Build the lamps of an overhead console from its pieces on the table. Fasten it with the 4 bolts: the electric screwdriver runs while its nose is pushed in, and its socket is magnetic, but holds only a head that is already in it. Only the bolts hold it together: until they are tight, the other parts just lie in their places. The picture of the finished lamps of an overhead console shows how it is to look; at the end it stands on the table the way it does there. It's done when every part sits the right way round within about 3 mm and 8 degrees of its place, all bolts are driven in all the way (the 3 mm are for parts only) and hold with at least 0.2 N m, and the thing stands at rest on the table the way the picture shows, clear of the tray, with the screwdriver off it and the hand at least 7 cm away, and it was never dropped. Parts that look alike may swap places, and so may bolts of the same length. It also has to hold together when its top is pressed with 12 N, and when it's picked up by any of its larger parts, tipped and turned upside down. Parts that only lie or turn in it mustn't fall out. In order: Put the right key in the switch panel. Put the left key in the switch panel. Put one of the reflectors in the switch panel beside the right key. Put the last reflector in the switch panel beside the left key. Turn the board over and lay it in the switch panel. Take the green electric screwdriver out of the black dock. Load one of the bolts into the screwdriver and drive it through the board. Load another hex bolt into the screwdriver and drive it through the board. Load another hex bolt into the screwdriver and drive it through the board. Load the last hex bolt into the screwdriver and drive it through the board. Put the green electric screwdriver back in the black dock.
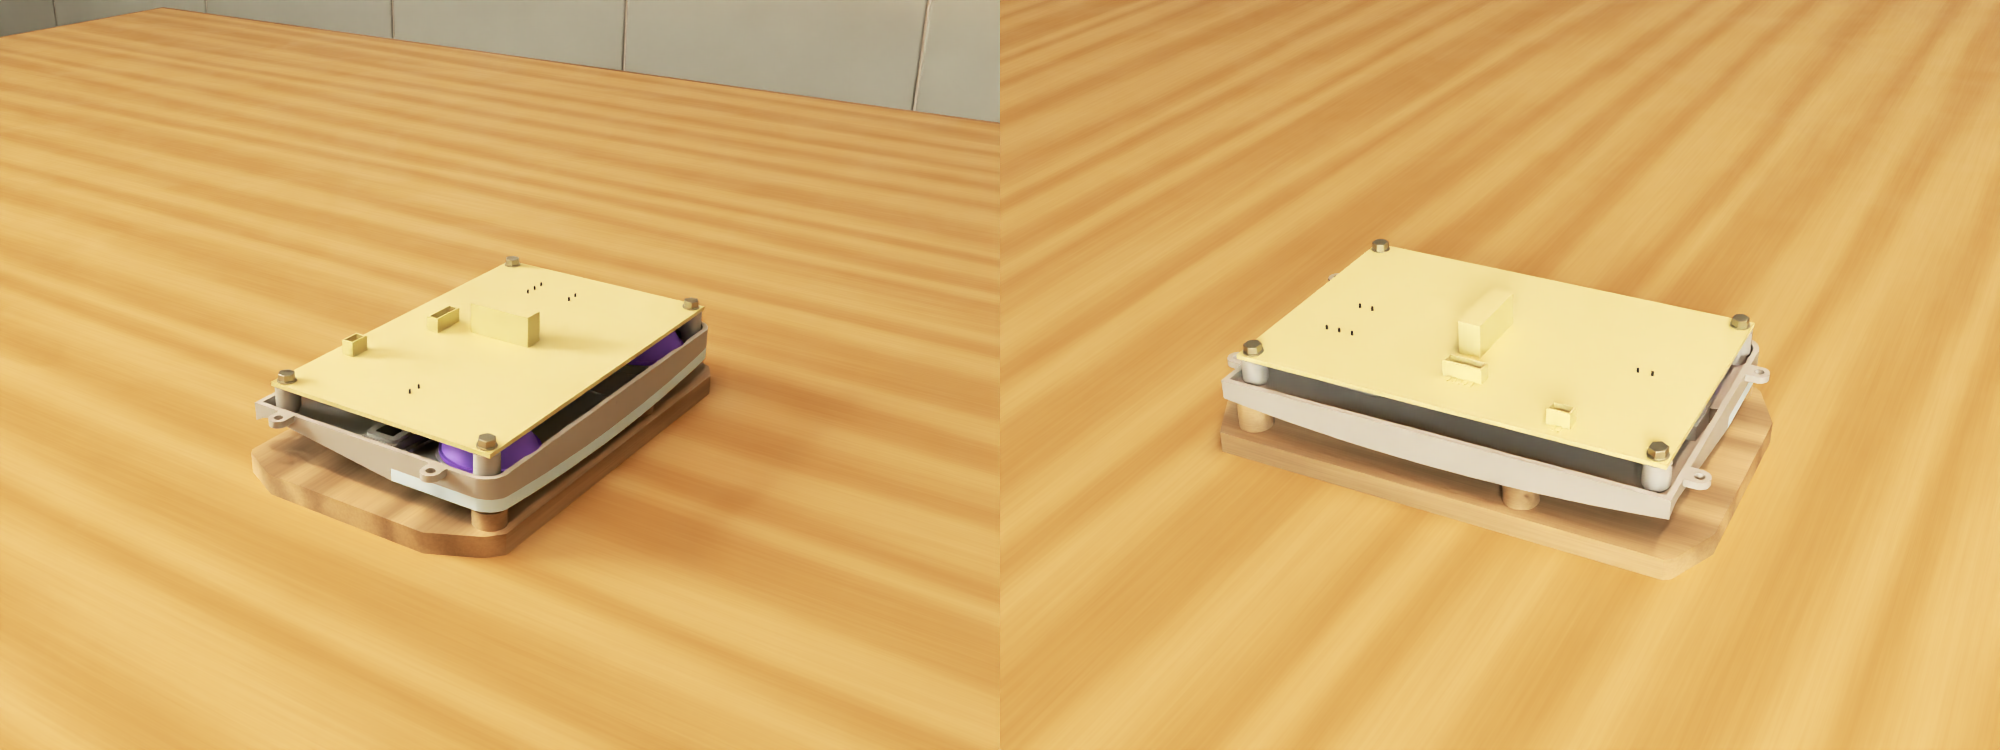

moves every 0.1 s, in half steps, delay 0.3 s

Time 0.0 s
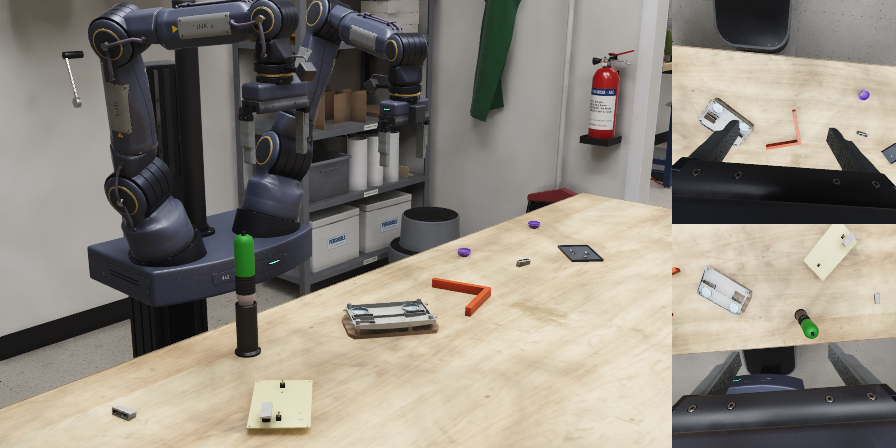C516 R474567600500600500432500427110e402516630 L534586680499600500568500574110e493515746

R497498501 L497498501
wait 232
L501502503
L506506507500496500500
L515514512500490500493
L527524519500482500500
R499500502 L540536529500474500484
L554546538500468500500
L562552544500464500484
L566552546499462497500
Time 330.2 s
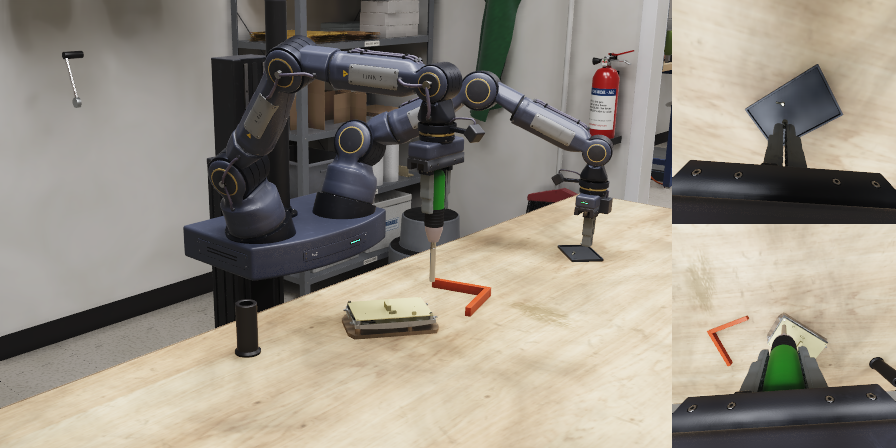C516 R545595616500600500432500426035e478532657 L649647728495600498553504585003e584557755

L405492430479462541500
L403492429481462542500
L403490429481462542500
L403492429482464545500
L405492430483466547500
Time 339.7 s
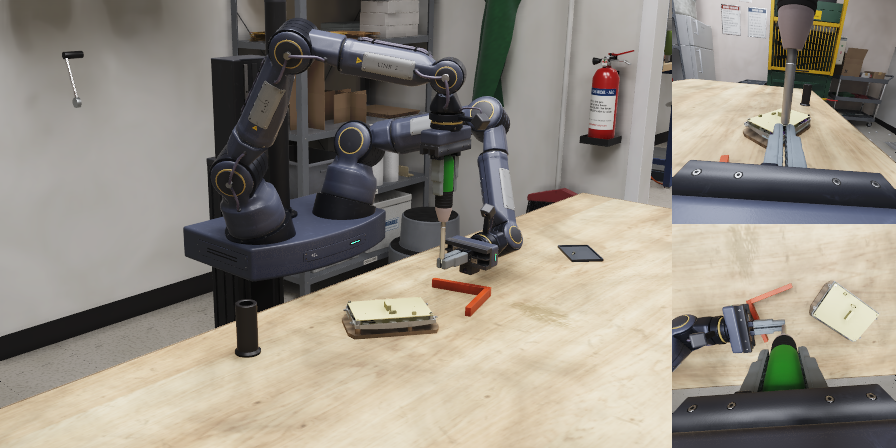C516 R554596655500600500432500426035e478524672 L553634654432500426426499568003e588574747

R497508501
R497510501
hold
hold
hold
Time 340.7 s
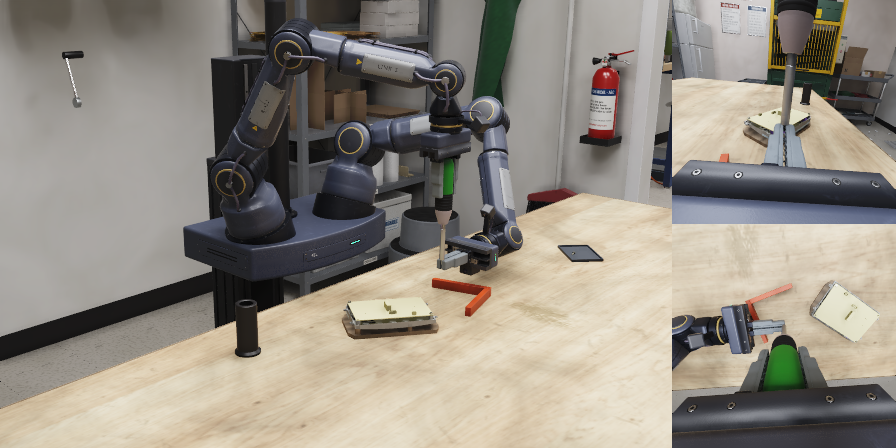C516 R554598655500600499433500426035e478524672 L553635654432500426426499568002e588574747

hold
hold
hold
hold
L500496500
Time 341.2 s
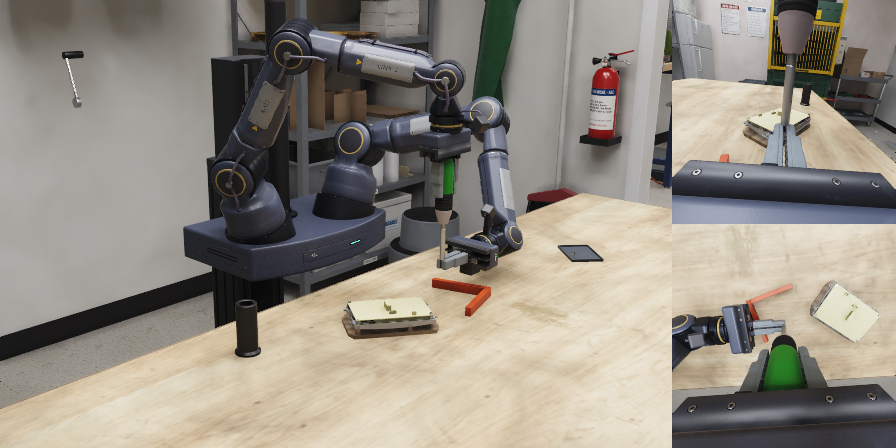C516 R554598655501600500433500426035e478524671 L553635654432500427427499568002e588574747

hold
hold
hold
R496504500
hold
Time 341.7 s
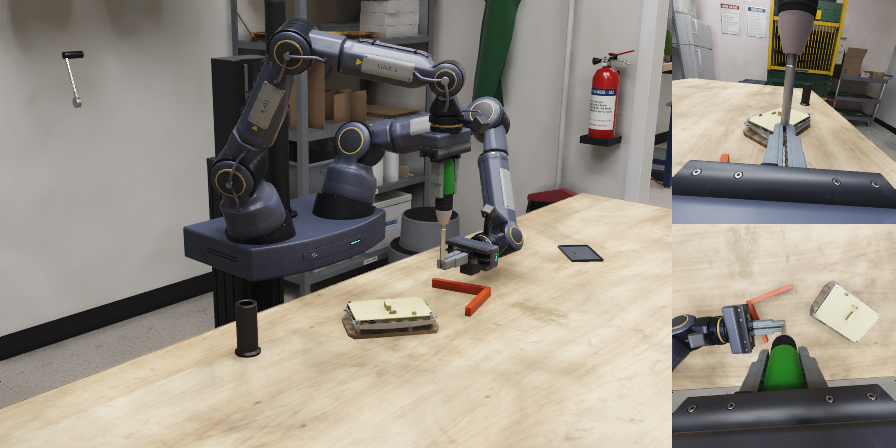C516 R554598655501600499433500426035e478524672 L554635654432500427427499568003e588574747

hold
R497502501
hold
hold
hold
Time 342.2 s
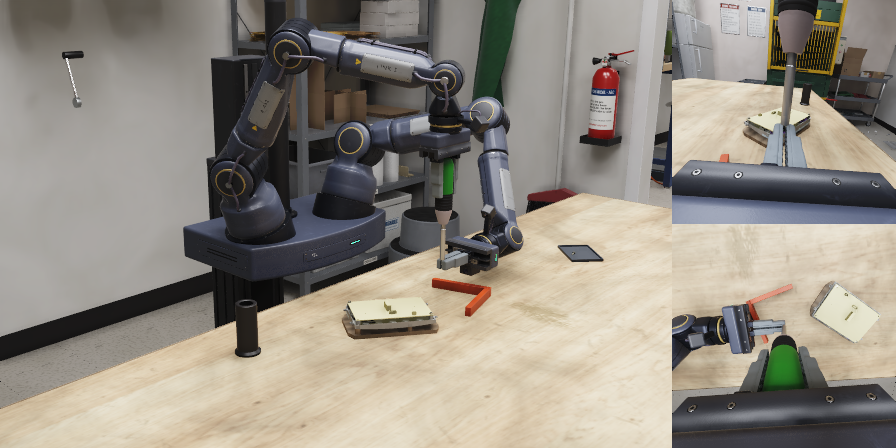C516 R554598655501600500433500426035e478524671 L553635654432500427427499568003e588574747

hold
hold
hold
hold
hold
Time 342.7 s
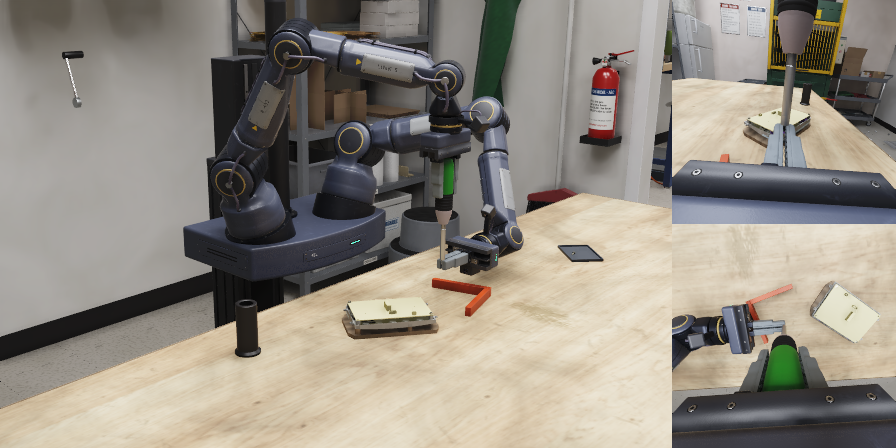C516 R554598655501600499433500426035e478524671 L553635654432500427427499568002e588574747

hold
hold
hold
hold
hold
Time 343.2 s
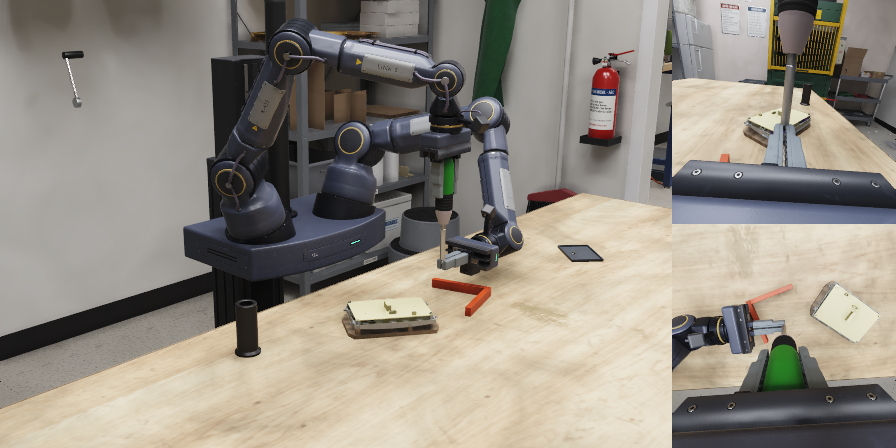C516 R554598655501600499433500426035e478524671 L554635654432500427427499568003e588574747

hold
hold
hold
hold
hold
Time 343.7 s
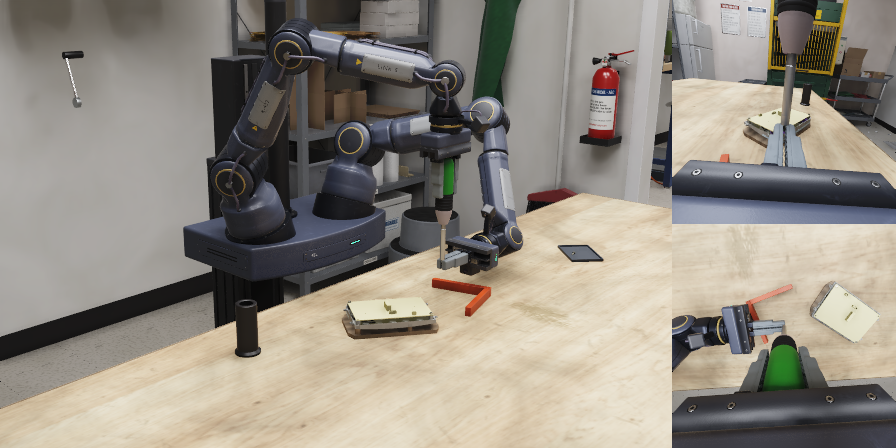C516 R554598655501600499433500426035e478524671 L553635654432500427427499568002e588574747

hold
R497504501502500501500
hold
hold
L497496501
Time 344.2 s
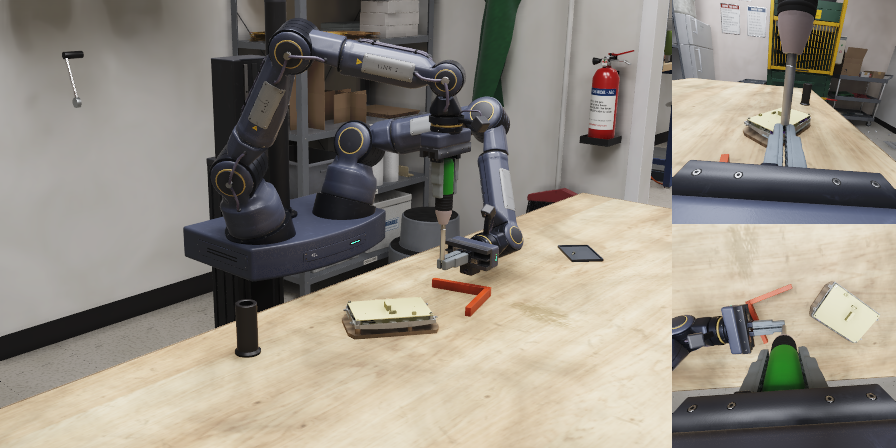C516 R554598655501600499433500426035e478524672 L553635654432500427427499568003e588574747

L497494501
hold
L497494501500500500500
hold
L498494499
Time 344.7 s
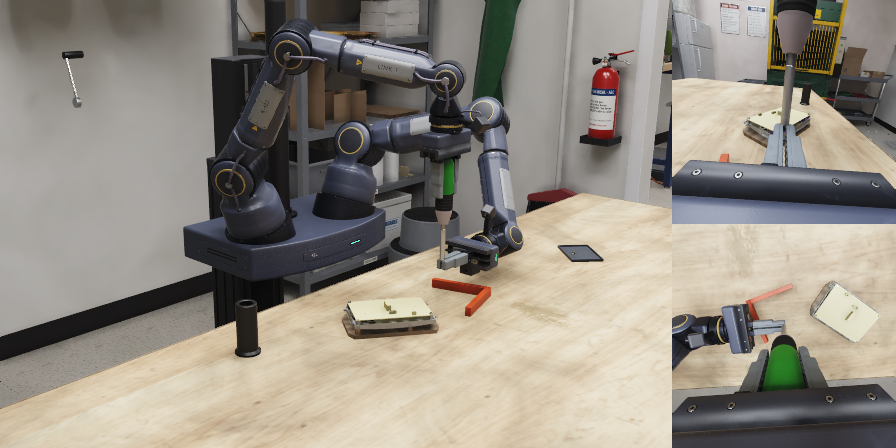C516 R554598655500600500433500426036e478524671 L553635654432500427427499568003e588574747

hold
hold
hold
hold
hold
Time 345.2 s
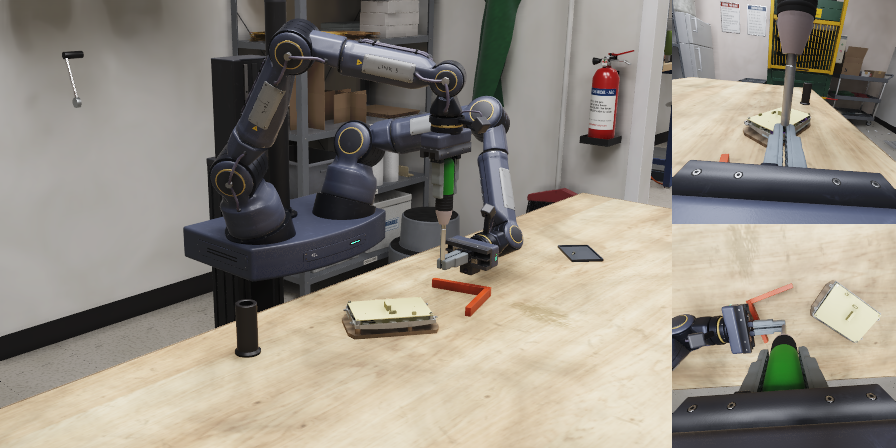C516 R554598655501600500433500426036e478524671 L553635654432501427427499568003e588574747

hold
hold
hold
hold
hold
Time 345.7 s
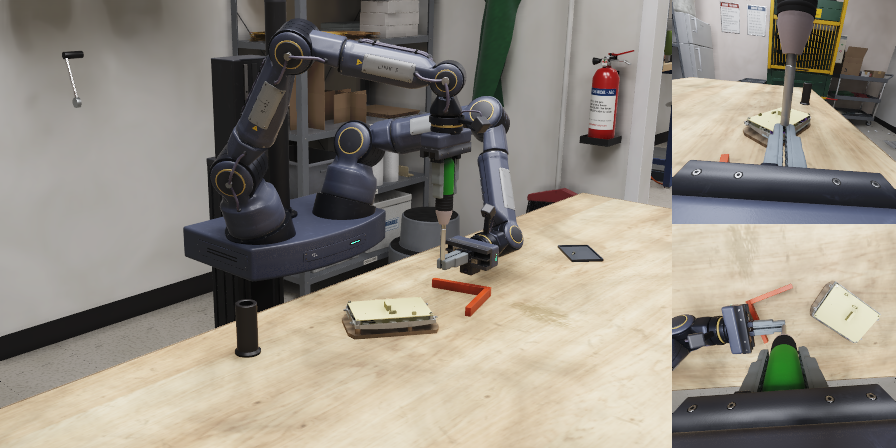C516 R554598655501600500433500426035e478524671 L553635654432501427427499568003e588574747

R495498502
R497494503 L497496501497498501514
R497494503 L499496502497498501511
L499498502
hold
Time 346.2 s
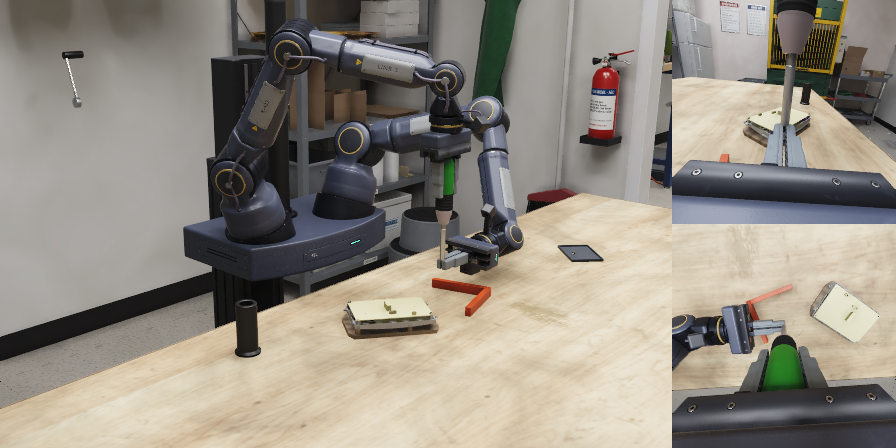C516 R554598655501600500433500426035e478524671 L553635654432501427427499568003e588573747

R498498499
R498492499
R498484499
R490478492
R480478479
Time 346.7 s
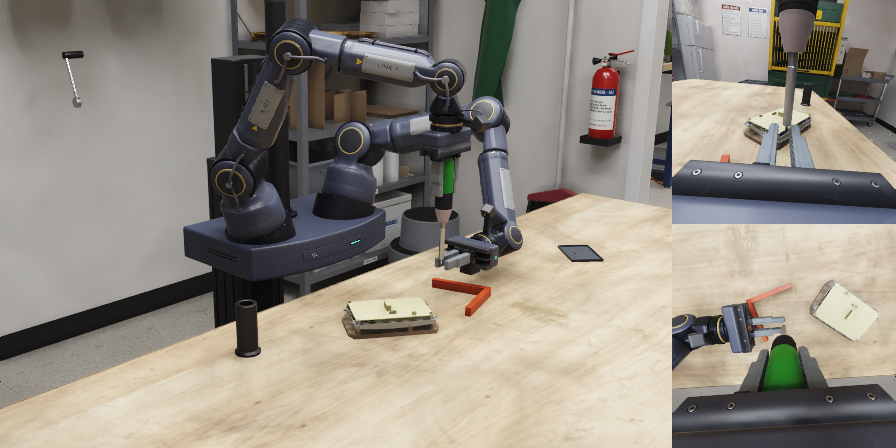C516 R554597655500600500433500426035e478524671 L553634654433500426426500567014e588574747

R465488458
R454500443
R451508440498500499500 L496500494503502499500
R454514447 L493500486504506495497
R466520461 L486500471506512491507
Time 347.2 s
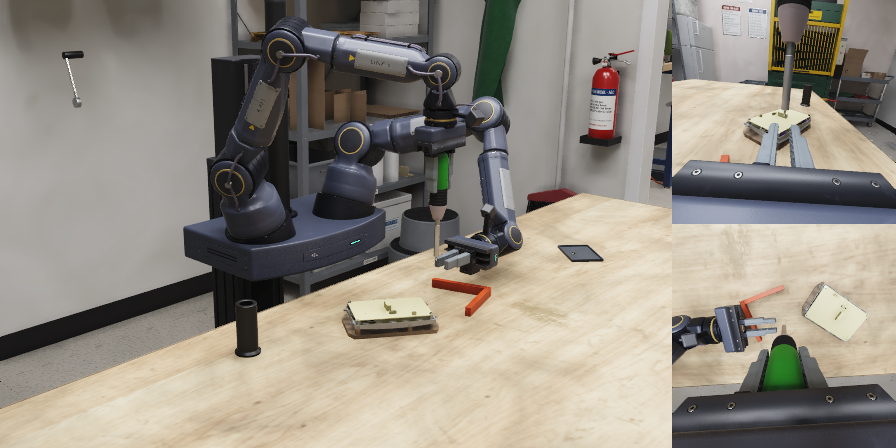C516 R549594649500600500432500426035e475523670 L553634654433499426426500567014e588574747

R477528476 L481500456510518487490
R489528489 L472500440512524481500
R494522498 L467498425515528478497
R498510499 L465498419516532476500
R499502502 L464498417516532476497
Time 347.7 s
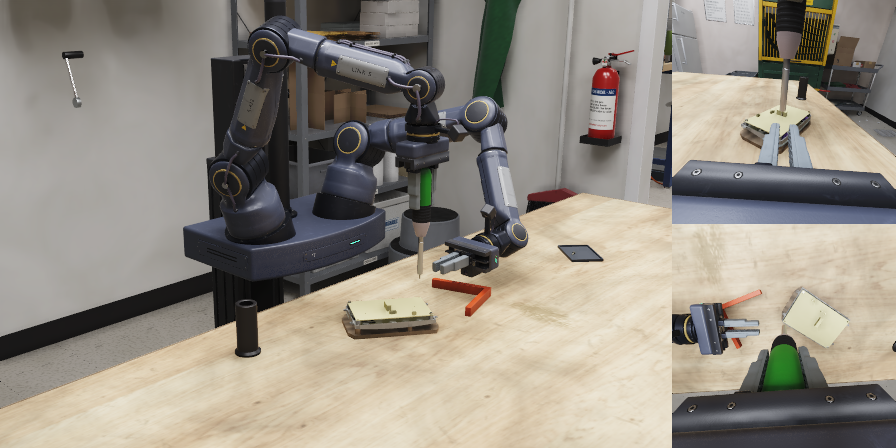C516 R541600638501600499433500426035e469523666 L551635647426508434434501575011e585573740

L469504425515528478500
L477508439512524481500
L484518459508516486500
L491528479505508493500
L497530492501502496500
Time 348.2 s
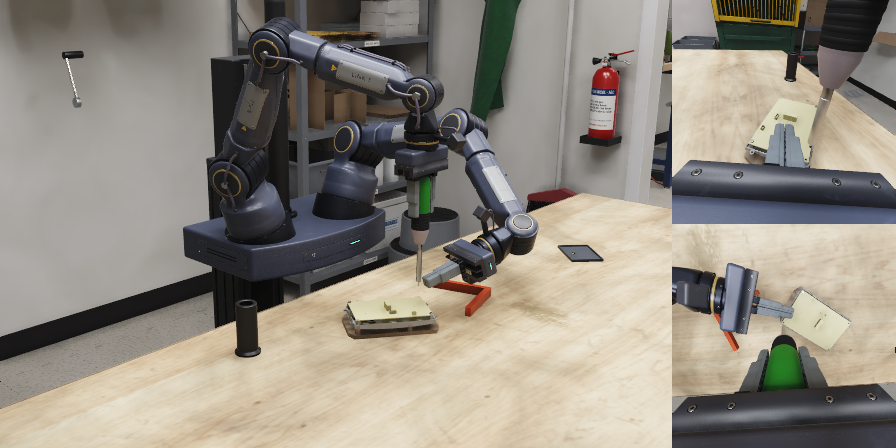C516 R541603638501600499433500426035e470523666 L543636627415532459456500590000e569576717

L501526498
L499518502
L501512503
hold
hold
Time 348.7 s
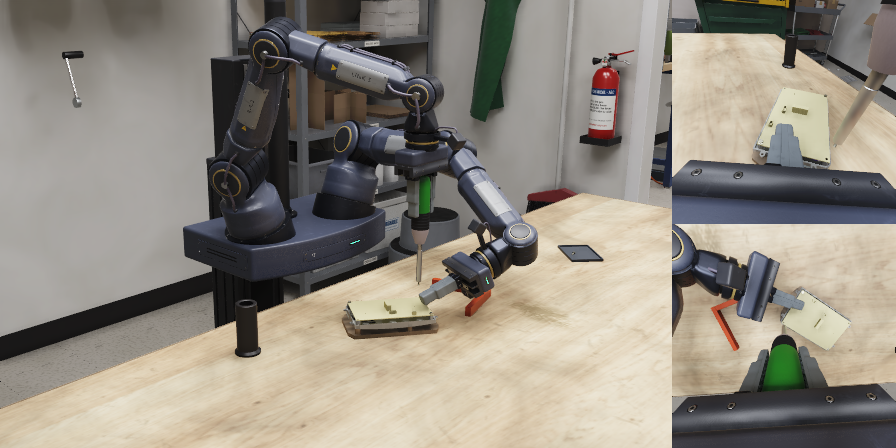C516 R541603638501600499433500426035e470523666 L541642623414537465462499593000e562587709

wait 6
L499500502
L499506502
L499512504
L499512504
L499516504
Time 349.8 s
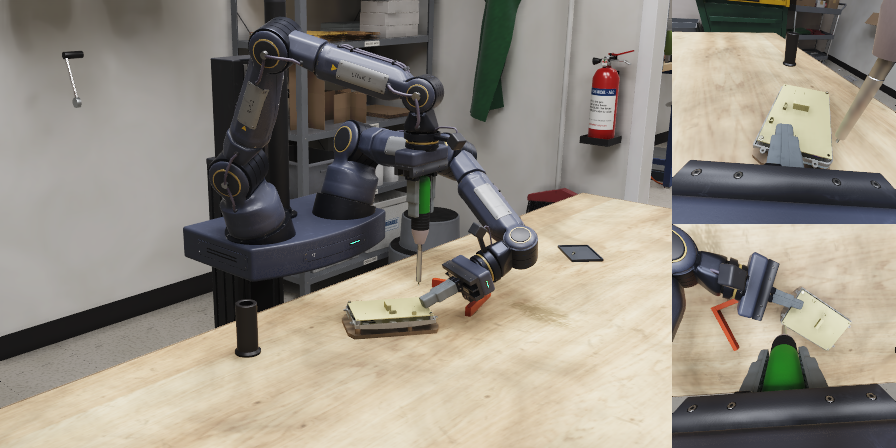C516 R541603638501600499433500426035e469523666 L541644622414537465462500592000e562589709

hold
L499514504
hold
hold
hold
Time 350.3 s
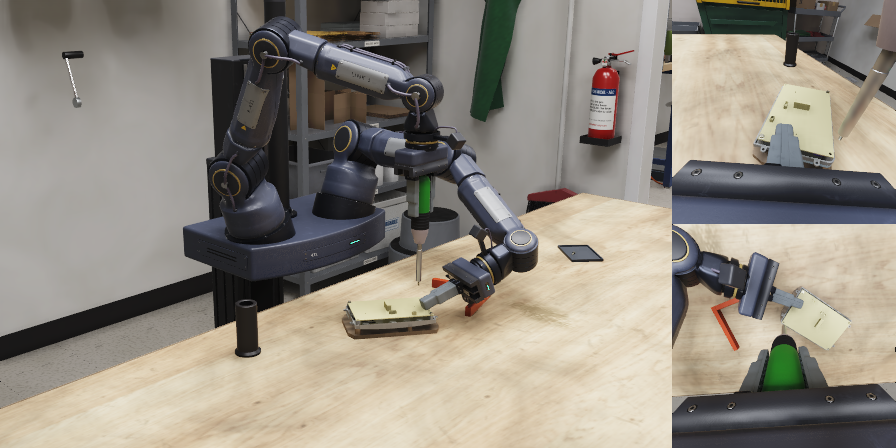C516 R541603638501600499433500426035e470523666 L541644622414536464462500592000e562591709

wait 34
R499502502
R500510500
R500518500
R500522500
R500522500
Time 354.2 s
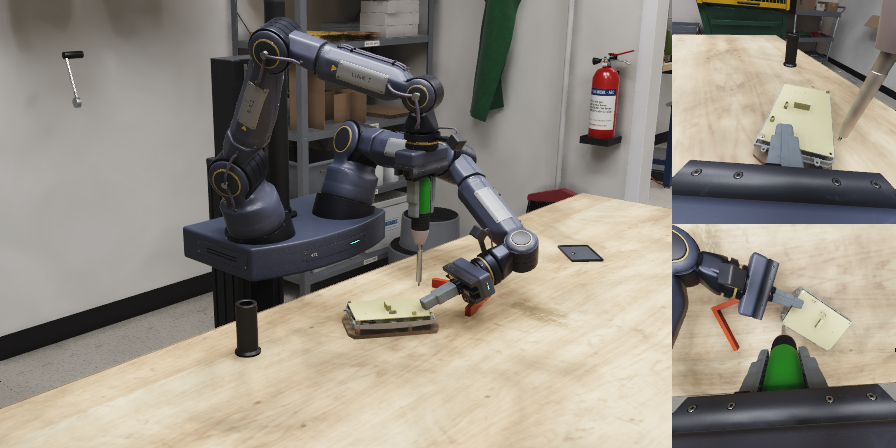C516 R541603638501600499433500426035e470523666 L541644622414536464462500592000e562591709

R499516502
R499510502
R499506502
hold
hold
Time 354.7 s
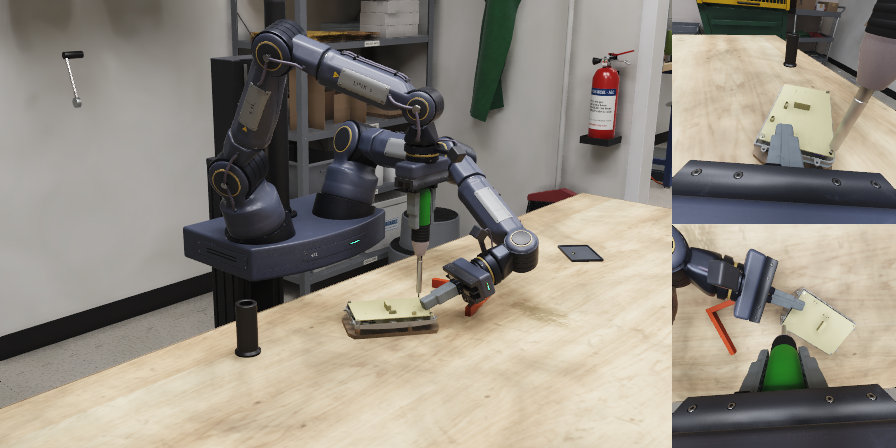C516 R541609638501600499433500426035e471524665 L541644622414536464462500592000e562591709

R499496502
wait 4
R499498502
R499502502
R499506502
R500508500
R500510500
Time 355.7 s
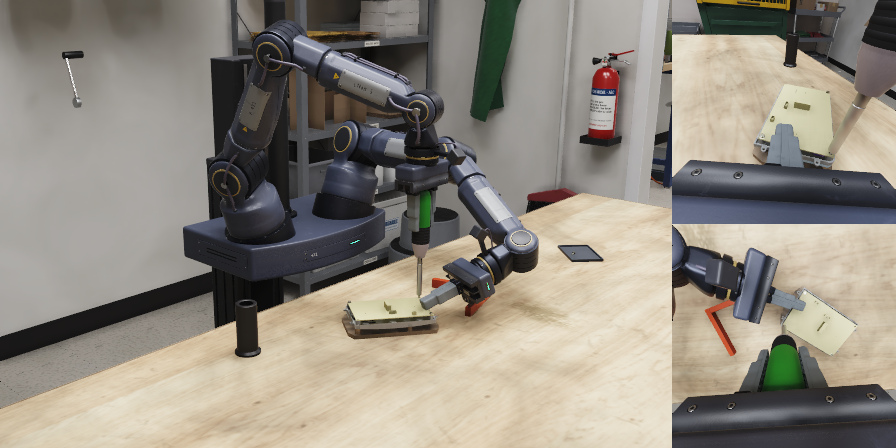C516 R541610638501600499433500426035e472525664 L541644622414536464462500592000e562591709

hold
hold
hold
hold
R497506501
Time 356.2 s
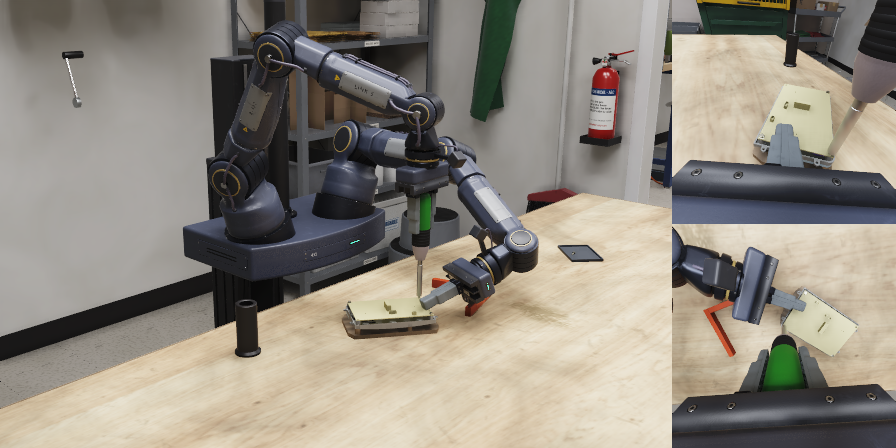C516 R541611638500600499433500426035e472525664 L541644622414536464462500592000e562591709

hold
hold
R499506502
hold
hold
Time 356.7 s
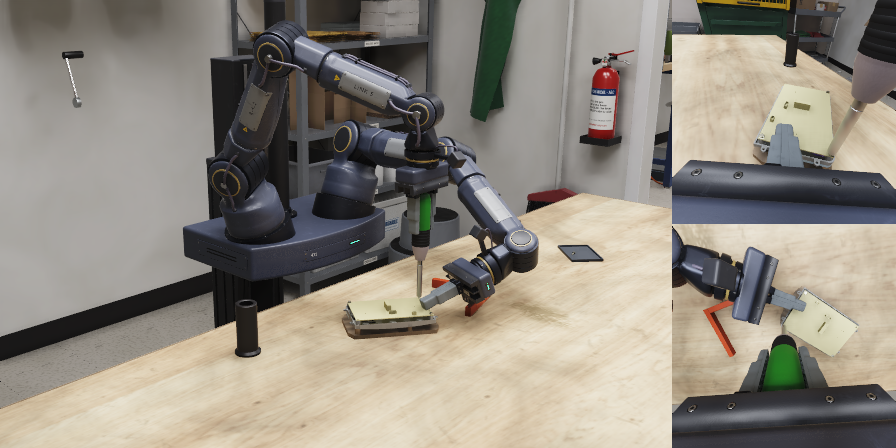C516 R541611638501600499433500426035e472525664 L541644622414536464462500592000e562591709

R499506502
R497508501
hold
hold
hold
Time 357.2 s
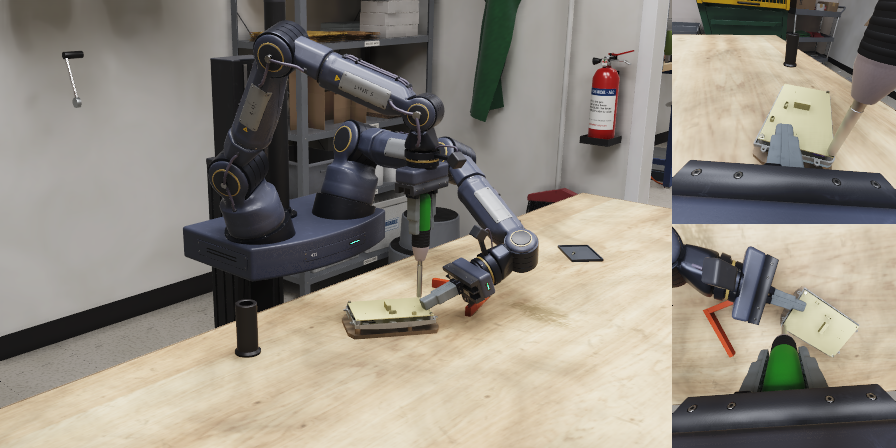C516 R541612638501600499433500426035e472525664 L541644622414536464462500592000e562591709

hold
R500506500
hold
R499508502
hold
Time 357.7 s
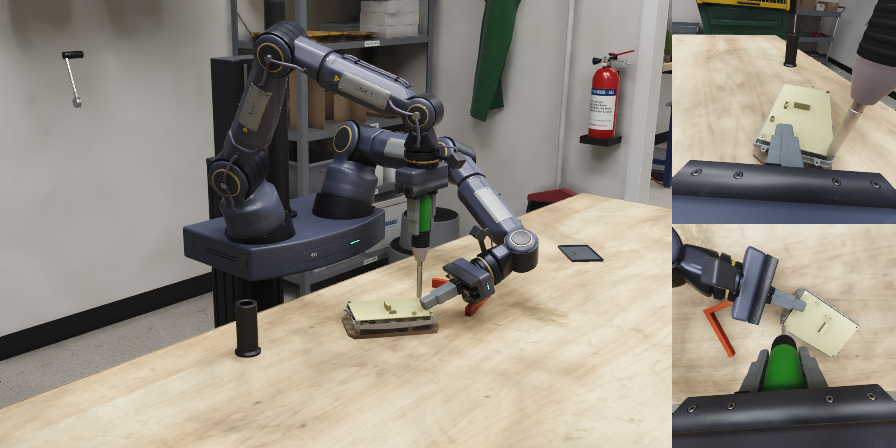C516 R541612638501600499433500426035e472525664 L541644622414536464462500592000e562591709

R497506501
hold
hold
R499508502
hold
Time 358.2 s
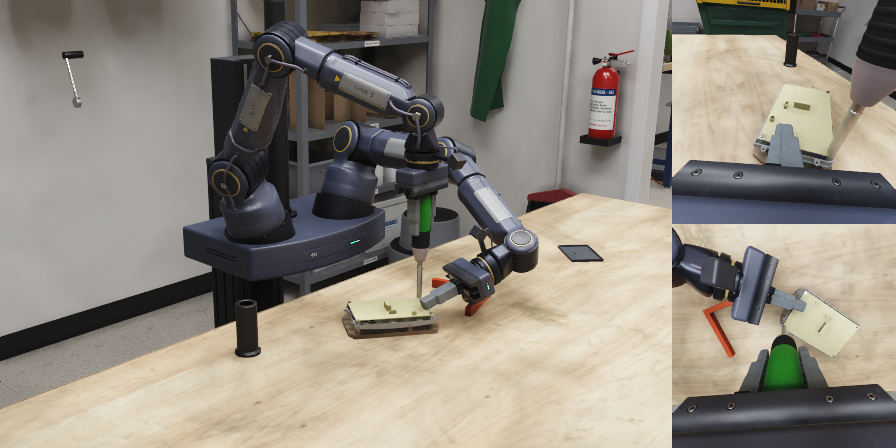C516 R541612638501600499433500426035e472525664 L541644622414536464462500592000e562591709

hold
hold
hold
hold
hold
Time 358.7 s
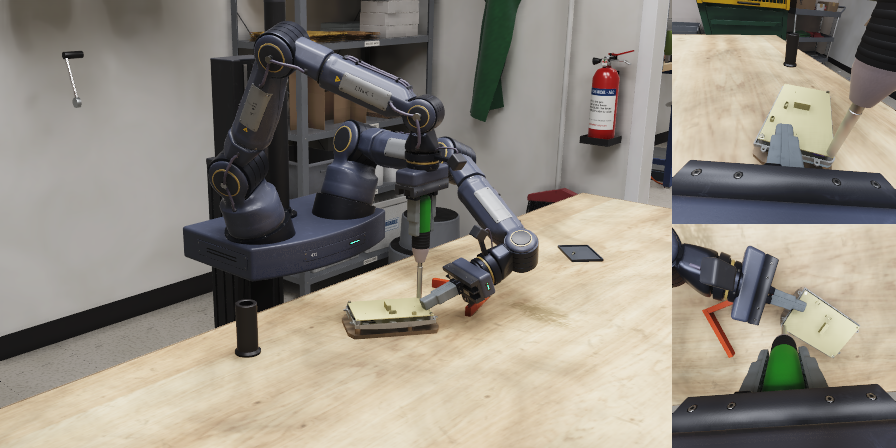C516 R541612638500600499433500426035e473525664 L541644622414536464462500592000e562591709

R497508501
hold
hold
hold
hold
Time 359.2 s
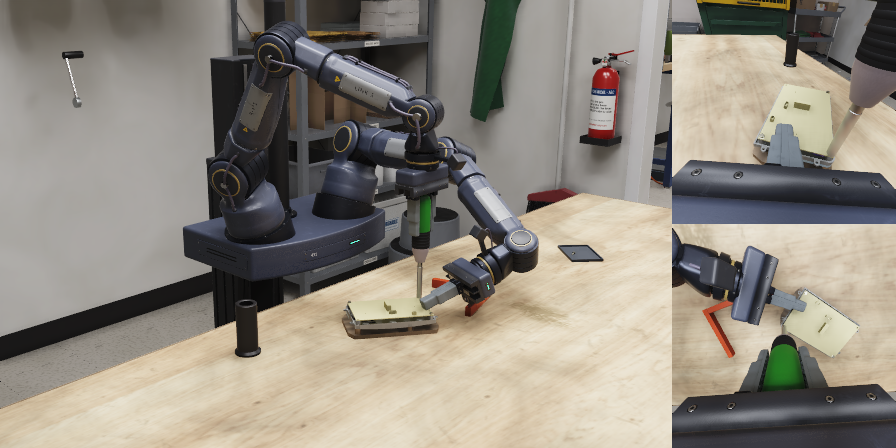C516 R541613638501600499433500426035e472525664 L541644622414536464462500592000e562591709

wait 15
Re510498506
hold
R499508502
hold
hold
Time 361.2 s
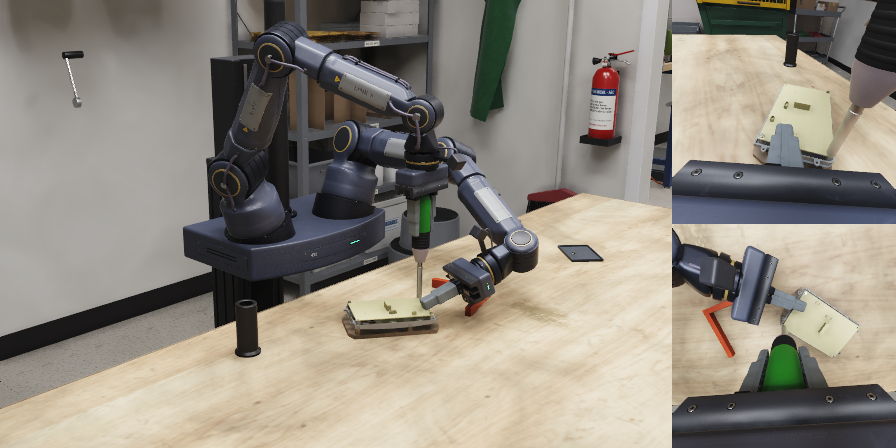C516 R541612638501600499433500426035e473525665 L541644622414536464462500592000e562591709

hold
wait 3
R497506501
R497498501
R497488501
R499480502
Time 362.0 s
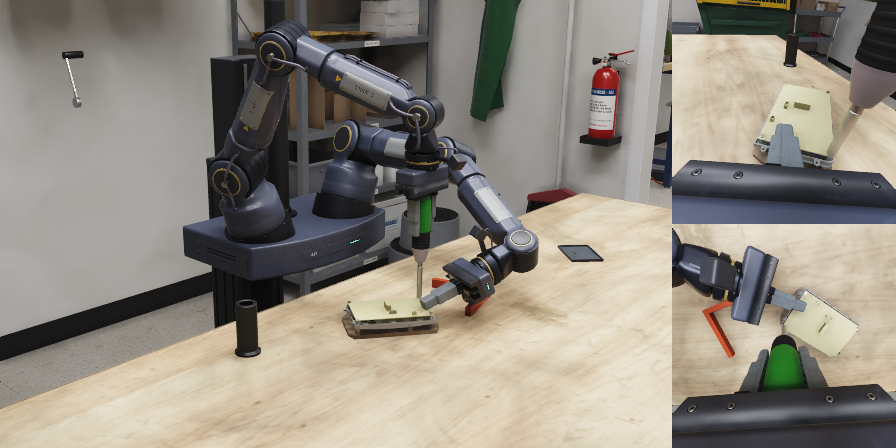C516 R541613638500600499433500426035e473525665 L541644622414536464462500592000e562591709

R499470502
R499454502
R498448499 L496512505
R500442500 L496502505
R499444502 L498486506
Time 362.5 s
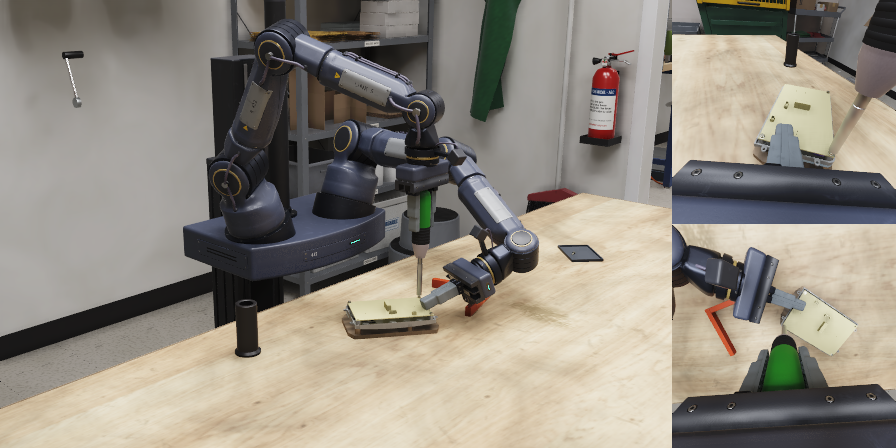C516 R541609638501600499433500426035e472524666 L541644622414536464462500592000e562591709

R501454503 L503462508500502496500
R499470504 L509444514495506491500
R499484504 L530460538486514481500
L551482561475522471500
L565500575469528464500
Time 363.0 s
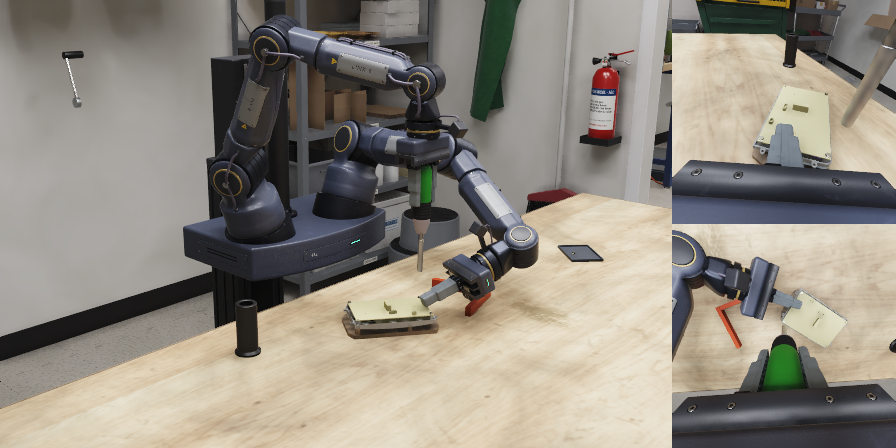C516 R541597637501600499433500426035e470522667 L542641623414537465462500593000e563587709

L566506578467530463500
L565508575469530464500
L566508573469530464500
L567506574470532462500
L569506577472534463500
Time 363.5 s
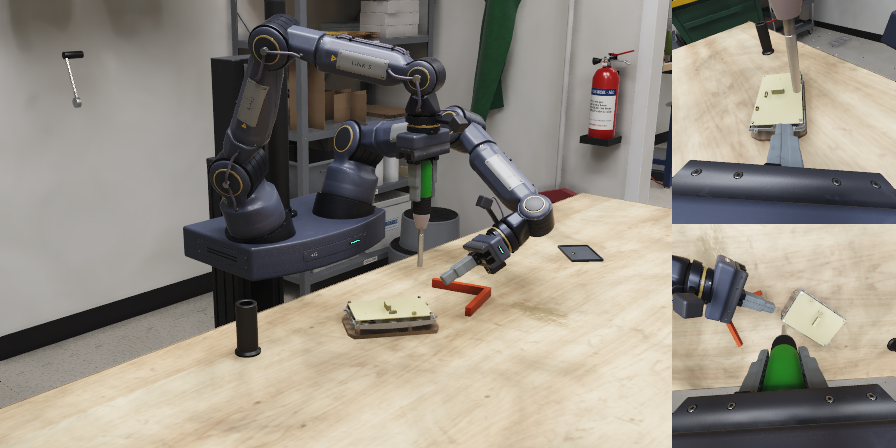C516 R541595638501600499433500426035e469522668 L554637637419551471483527595000e568573717

L570506577472536463500
L569506577473538466500
L567506576475540466500
L569506577477540467500
L567506574478542468500
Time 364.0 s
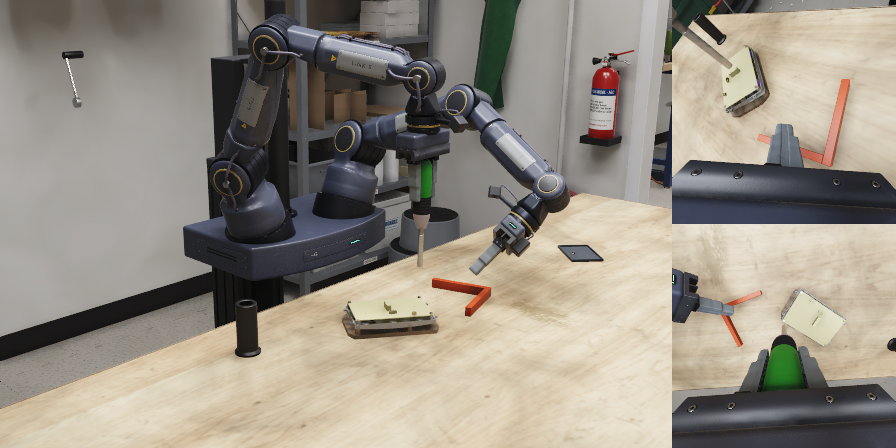C516 R541595638501600499433500426035e469522668 L572639656431568476522551583000e574562728

L567506574480544468500
L569504575481544467500
L567504574482544469500
L571502576484548470500
L569504577488550471500
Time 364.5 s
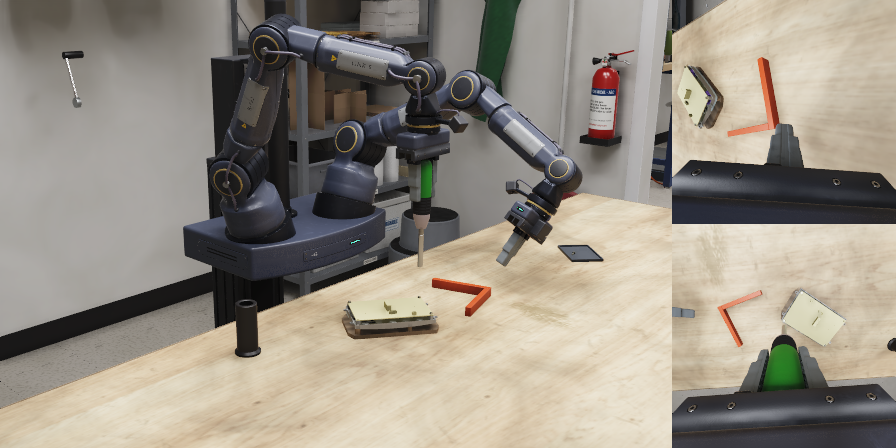C516 R541595638501600499433500426035e469522668 L589641675445582483563554556000e577556739

L567504576490548472500
L568504579490548470507
L569504577491550473500
L567502574493552474508
L570502573497552475500
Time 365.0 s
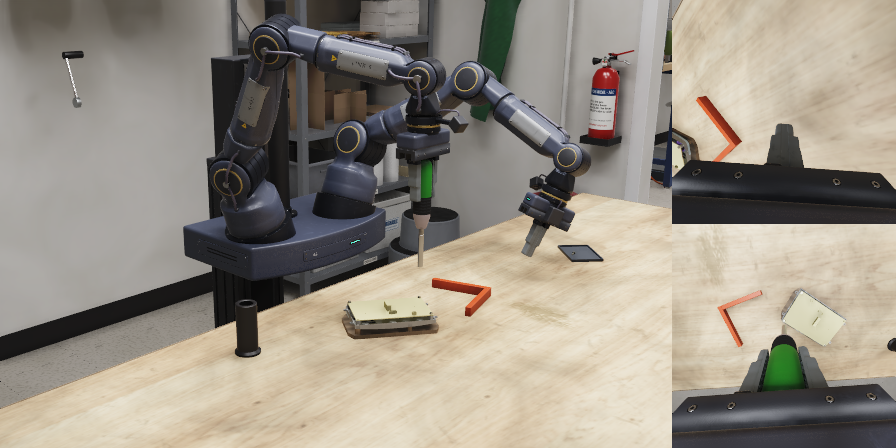C516 R541595638501600499433500426035e469522668 L607642694462592490590539517000e579552749

L571502576498552473503
L570504573500552474500
L566502572499550476500
L559500562498544478500
L548500552498536482500
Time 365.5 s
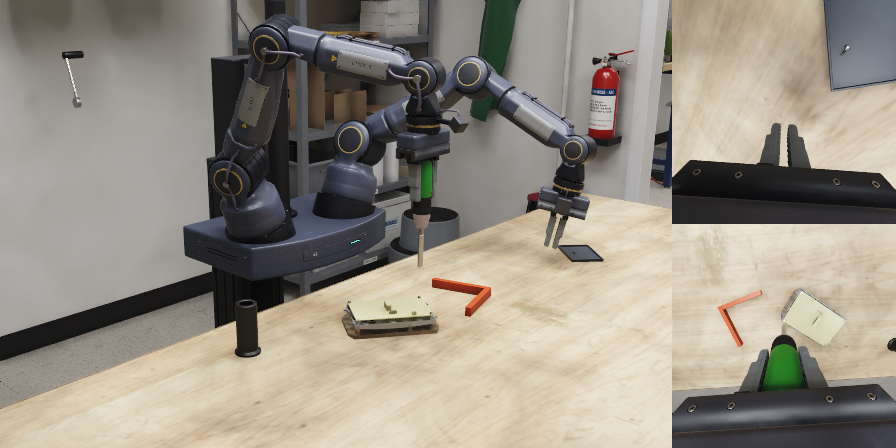C516 R542595638501600499433500426035e469522668 L625643713481598497594518472008e581550758

L534498535501526487500
L521498523501516492505
L509498510500508496500
hold
hold
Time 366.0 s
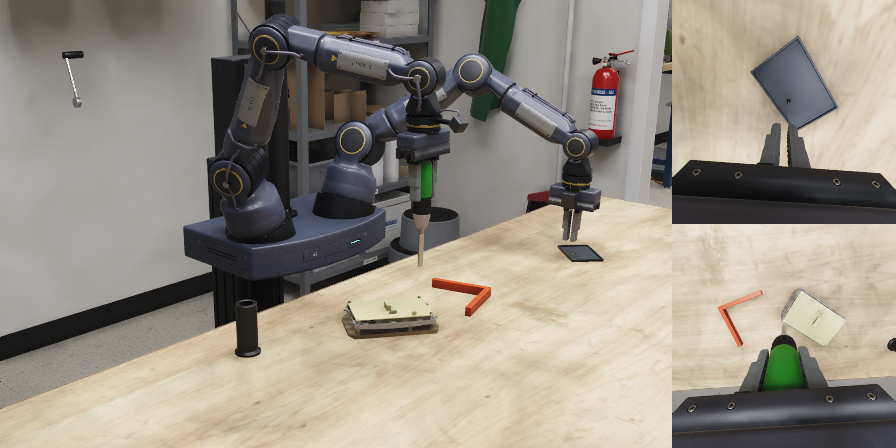C516 R542595638501600499433500426035e469522668 L640644727497600500580502440008e582549765

L498498499500498500497
hold
L497498501
L496498500500500500507
hold
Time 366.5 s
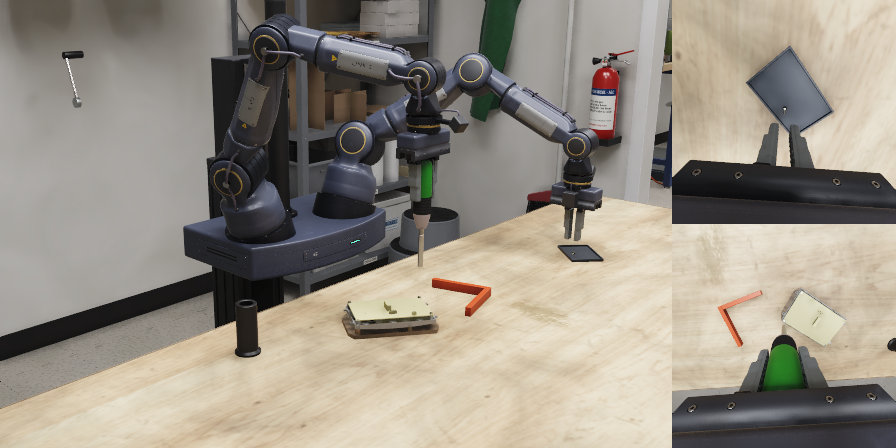C516 R542595638501600499433500426035e469522668 L641644729499600500578501438013e582549766

hold
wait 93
L499498502
L502502505
L506510511
L512524518
